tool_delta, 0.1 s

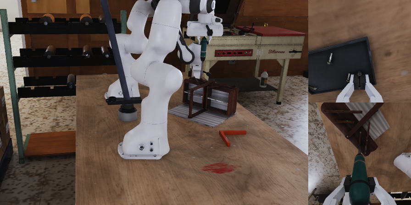R 289 296 1819, 1 100 0, -99 1 -14, 31. L 315 659 2247, 0 100 0, -4 0 -100, 2. Camera 674, 1 34 94, 100 -3 0

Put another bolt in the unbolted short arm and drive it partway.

R501500502500500463470 L500500500500500500498
